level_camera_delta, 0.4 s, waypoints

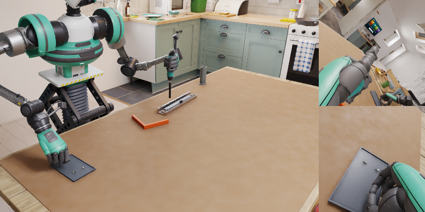R -352 638 920, -2 99 17, 74 13 -66, 0, tips 17 40 106, 19 52 108, 7 45 63, -10 43 56, -22 42 51. L 10 387 1406, -78 -2 -62, -62 1 78, 0, tips 65 -96 79, 21 -46 81, 5 -44 81, -11 -37 78, -29 -51 78. Base. Camera 658, 0 41 91, 100 -1 0

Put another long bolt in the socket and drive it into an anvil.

R501498500500500500500t502516490i504484489m500500500r500500500l501499501 L500500500500500499500t500500500i500500497m500500496r500499496l500500499
